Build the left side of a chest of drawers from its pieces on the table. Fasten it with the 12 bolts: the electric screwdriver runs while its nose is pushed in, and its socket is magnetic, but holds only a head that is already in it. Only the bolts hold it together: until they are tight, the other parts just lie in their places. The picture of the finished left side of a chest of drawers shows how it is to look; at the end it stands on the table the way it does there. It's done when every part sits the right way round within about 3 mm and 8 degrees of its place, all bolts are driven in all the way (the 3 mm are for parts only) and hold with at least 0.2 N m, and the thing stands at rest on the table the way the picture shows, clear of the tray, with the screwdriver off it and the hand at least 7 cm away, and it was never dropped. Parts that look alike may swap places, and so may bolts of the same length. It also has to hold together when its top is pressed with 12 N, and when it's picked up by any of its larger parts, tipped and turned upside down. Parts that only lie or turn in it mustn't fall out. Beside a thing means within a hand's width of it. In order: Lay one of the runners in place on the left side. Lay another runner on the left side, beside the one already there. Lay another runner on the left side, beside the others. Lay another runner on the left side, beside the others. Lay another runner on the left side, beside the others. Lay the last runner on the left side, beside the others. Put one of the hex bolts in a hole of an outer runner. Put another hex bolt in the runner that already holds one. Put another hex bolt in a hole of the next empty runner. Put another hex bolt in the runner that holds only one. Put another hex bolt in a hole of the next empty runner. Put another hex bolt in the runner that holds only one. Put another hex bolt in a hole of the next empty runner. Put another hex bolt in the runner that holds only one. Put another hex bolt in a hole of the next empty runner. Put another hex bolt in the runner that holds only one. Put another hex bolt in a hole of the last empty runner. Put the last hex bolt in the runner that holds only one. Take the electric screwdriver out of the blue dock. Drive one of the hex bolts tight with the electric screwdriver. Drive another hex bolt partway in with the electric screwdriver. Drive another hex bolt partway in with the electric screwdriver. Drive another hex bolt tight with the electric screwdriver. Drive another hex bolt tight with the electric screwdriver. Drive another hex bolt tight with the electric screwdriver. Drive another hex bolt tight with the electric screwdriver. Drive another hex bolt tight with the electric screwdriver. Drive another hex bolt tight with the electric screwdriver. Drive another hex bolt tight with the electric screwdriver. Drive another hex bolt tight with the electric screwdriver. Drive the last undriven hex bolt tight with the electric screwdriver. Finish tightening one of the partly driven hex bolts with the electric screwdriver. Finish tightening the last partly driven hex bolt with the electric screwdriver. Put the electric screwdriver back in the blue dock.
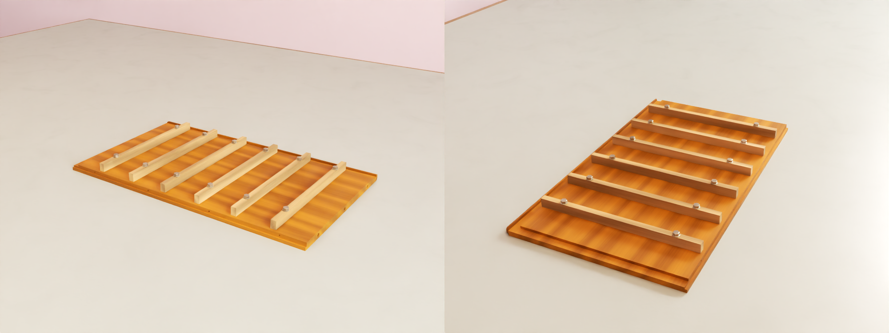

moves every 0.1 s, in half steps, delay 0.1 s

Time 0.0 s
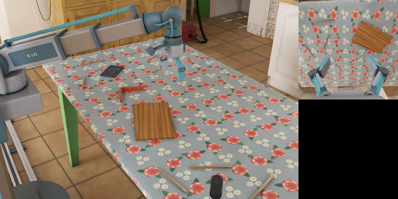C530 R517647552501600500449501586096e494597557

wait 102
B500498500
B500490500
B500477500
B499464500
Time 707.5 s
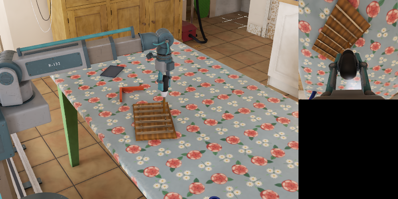C530 R511686605501600500569500572036e487631599

R498506499
R500508500
R500510500
R502510501
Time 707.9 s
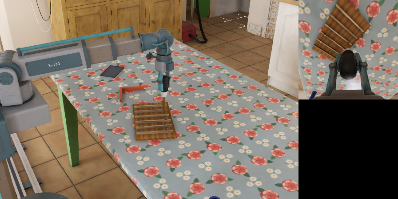C530 R511686605501600500569500572036e487631599

hold
hold
hold
hold
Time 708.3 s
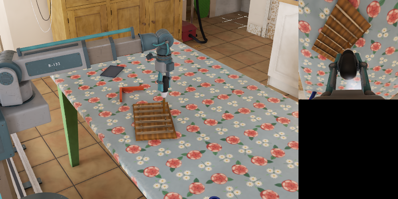C530 R511687605501600500569500572036e487632599

hold
R500508500
hold
hold
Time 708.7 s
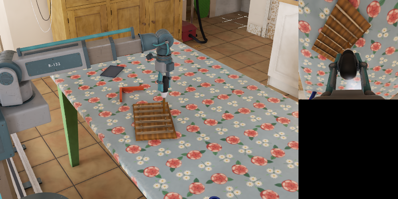C530 R511687605501600500569500572036e487632599

hold
hold
hold
R503508500
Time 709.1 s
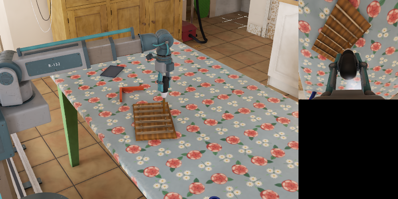C530 R511687605501600500569500572036e487632599

hold
hold
R500506500
hold
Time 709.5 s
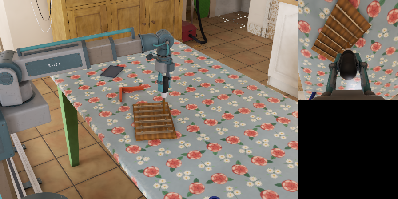C530 R511687605500600500569500572036e487632599

R500508500
hold
hold
hold
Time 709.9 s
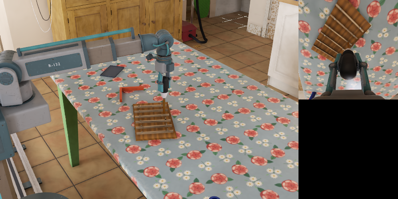C530 R511687605501600500569500572036e487632599

hold
hold
hold
R500508500
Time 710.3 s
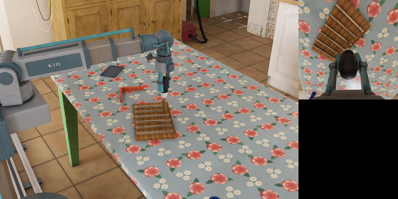C530 R511687605501600500569500572036e487632599

hold
hold
hold
hold
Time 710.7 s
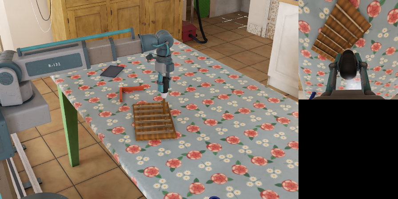C530 R511687605501600500569500572036e487632599

hold
hold
hold
hold
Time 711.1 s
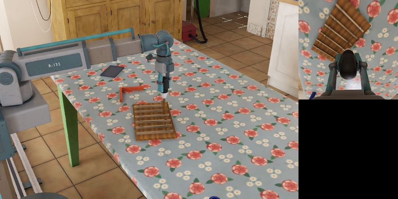C530 R511688605501600500569500572036e487632599

hold
R502508501
R502510501
hold
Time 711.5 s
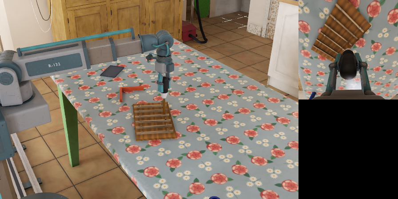C530 R511688605501600500569500572036e487632599

R502510501
R502512501
hold
R502512501
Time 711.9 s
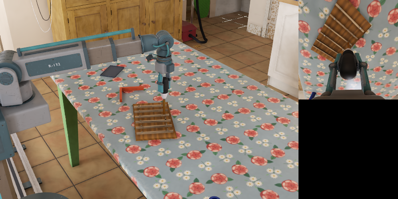C530 R511688605500600500569500572036e487633599

R500514500
R500516500
hold
R502518501
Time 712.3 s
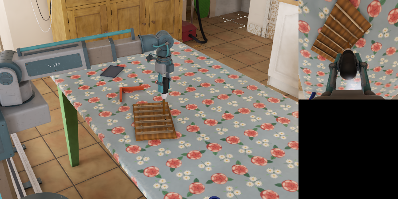C530 R511688605501600500569500572036e487633599

R502518501
R502520501
hold
R503520500
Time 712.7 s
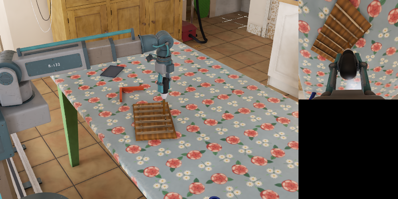C530 R511688605501600500569500572036e487633599

hold
hold
hold
hold
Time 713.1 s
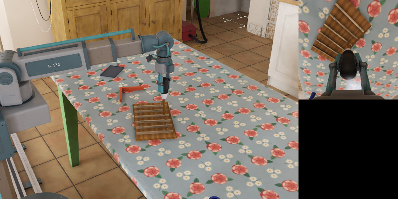C530 R511689605500600500569500572036e487633599

hold
hold
hold
R502518501500500500500
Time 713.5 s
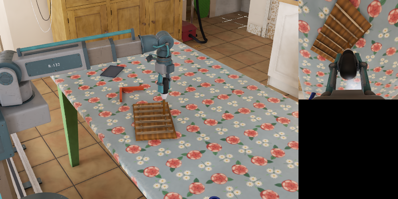C530 R511689605501600500568500573036e487634599

hold
hold
hold
hold
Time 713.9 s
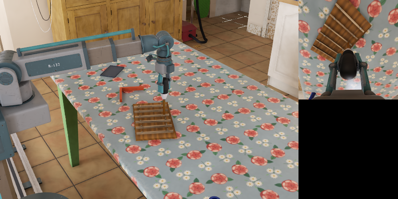C530 R511689605500600500569500573036e487634599

hold
hold
hold
hold
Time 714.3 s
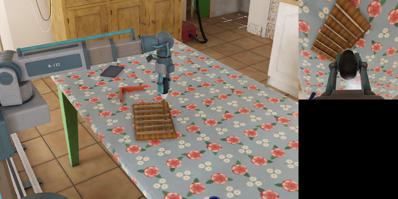C530 R511689605500600500569500573036e487634599

hold
hold
hold
hold
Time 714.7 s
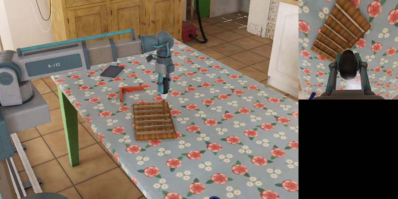C530 R511689605500600500569500573036e487634599

hold
hold
hold
hold
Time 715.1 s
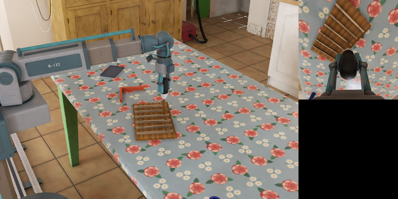C530 R511689605500600500569500573036e487634599

hold
hold
hold
hold
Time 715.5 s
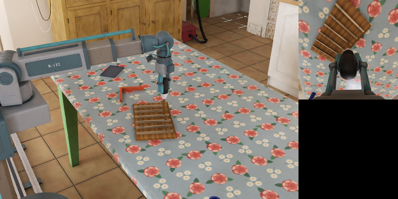C530 R511689605500600500569500573036e487634599

hold
hold
hold
hold
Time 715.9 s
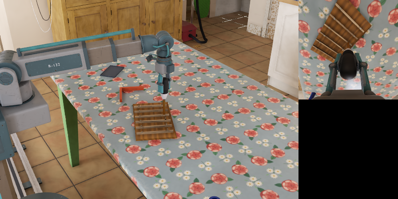C530 R511689605500600500569500573036e487634599

hold
hold
hold
hold
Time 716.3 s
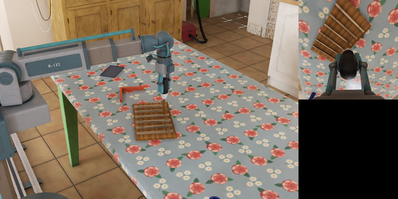C530 R511689605500600500569500573036e487633599

hold
hold
hold
hold
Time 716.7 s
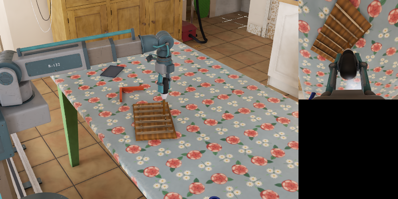C530 R511689605500600500569500573036e487633599

hold
hold
hold
hold
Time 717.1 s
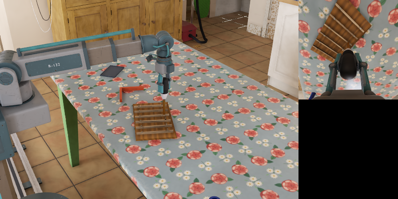C530 R511689605500600500569500573036e487633599

hold
hold
hold
hold
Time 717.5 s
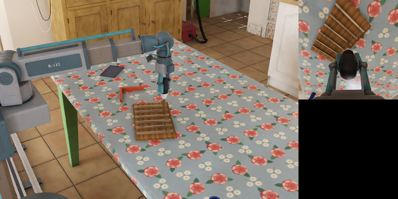C530 R511689605500600500569500573036e487633599

hold
hold
R500514500
R500508500
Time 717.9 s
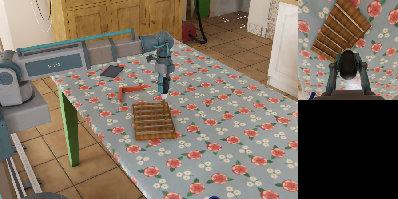C530 R511689605500600500569500573036e487633599

R500502500
R501498498502500501500
R503498492506500502500
R506500487511500505500
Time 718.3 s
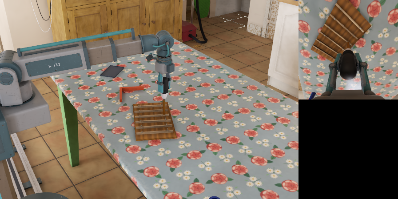C530 R511688605500600500569500573036e487633599

R509504480517500507500
R510504472521500508500
R513506468526500511500
R514508463528500512500
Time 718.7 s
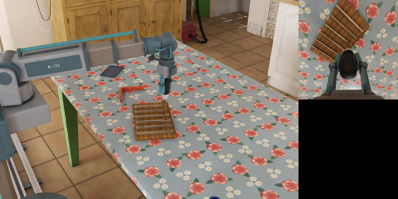C530 R513688602496599510569495573036e490633593

R518512461530500514500
R516512463532500513500
R515514464530500514500
R515512469526500511500
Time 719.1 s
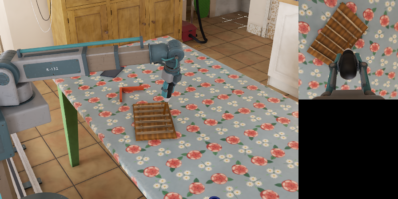C530 R515689595489596527569488571036e496635579

R511510474522500511500
R507502480517500507500
R504488488508500503500
R499466494497500498500
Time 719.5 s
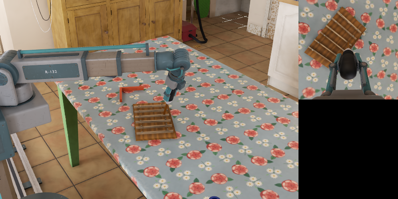C530 R517691591484591539570483569036e502639569

R498454499485500494500
R498454503474500489500
R498462506468500487500
R497472508464500485500
